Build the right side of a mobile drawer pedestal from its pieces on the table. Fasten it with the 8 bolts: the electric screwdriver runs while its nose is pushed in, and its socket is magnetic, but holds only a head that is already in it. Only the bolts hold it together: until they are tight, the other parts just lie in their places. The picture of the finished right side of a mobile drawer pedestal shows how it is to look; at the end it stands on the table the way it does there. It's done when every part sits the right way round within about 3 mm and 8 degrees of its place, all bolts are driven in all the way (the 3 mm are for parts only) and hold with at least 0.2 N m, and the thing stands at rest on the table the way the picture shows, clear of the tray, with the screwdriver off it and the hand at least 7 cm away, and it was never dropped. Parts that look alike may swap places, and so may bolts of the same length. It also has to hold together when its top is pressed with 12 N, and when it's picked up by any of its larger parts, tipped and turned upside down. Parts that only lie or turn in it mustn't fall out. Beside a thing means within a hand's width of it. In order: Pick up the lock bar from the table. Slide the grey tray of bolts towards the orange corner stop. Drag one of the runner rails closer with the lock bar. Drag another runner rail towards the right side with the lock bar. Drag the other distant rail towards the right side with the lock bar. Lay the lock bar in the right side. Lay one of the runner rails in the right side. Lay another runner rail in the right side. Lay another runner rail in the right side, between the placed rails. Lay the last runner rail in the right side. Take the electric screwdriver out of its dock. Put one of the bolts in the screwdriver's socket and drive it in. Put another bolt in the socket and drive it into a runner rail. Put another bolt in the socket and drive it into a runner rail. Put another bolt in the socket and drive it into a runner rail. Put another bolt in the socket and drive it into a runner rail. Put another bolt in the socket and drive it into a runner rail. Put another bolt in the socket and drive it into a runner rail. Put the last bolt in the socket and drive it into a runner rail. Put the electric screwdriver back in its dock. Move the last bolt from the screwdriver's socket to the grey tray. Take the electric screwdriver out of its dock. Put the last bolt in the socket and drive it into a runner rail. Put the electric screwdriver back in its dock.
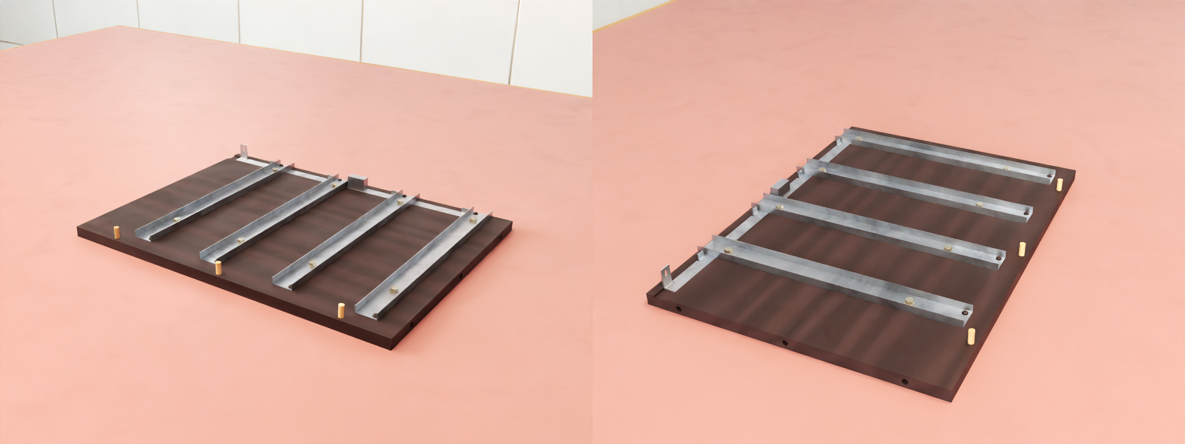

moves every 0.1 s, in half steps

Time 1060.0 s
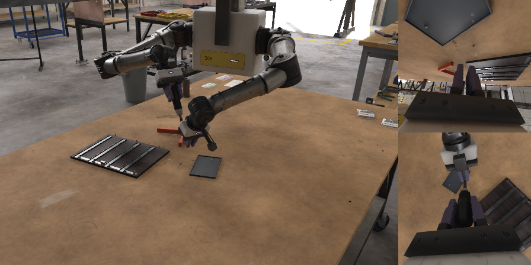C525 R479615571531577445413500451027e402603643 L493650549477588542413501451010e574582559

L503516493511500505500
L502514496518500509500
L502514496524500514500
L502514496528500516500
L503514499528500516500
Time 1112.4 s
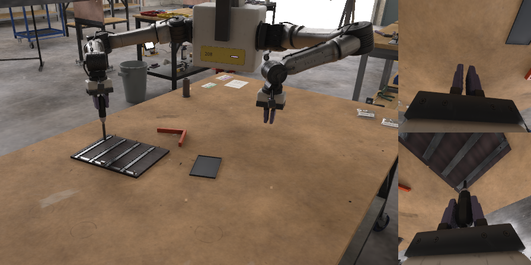C525 R403634594504600492413499451027e385587678 L565629555501600499406501534010e639557576

hold
hold
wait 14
R502508501
hold
hold
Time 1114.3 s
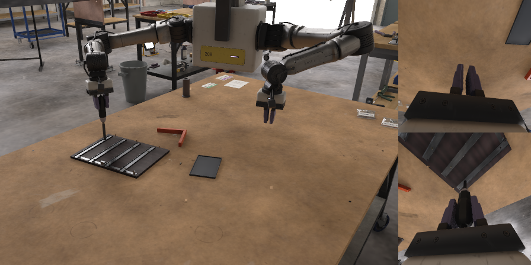C525 R403634594503600492413499451027e385587678 L565629555500600499406501534010e639557576

hold
R500510500
hold
hold
hold
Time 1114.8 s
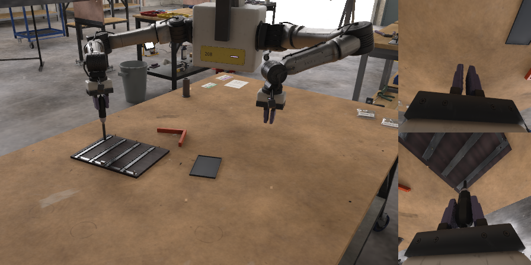C525 R403634594503600493413499451027e385588678 L565629555500600499406501534010e639557576

hold
hold
hold
hold
hold
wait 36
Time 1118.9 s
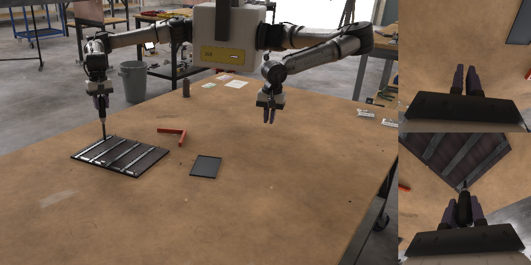C525 R403634594503600493413499451027e385588678 L565629555500600499406501534010e639557576

hold
hold
hold
hold
hold
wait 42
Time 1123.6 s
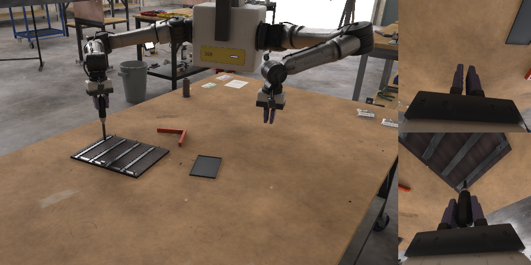C525 R403634594503600493413499451027e385588678 L565629555500600499406501534010e639557576

hold
hold
hold
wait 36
R502506501 L498502499
R502502501 L486506498500502500500
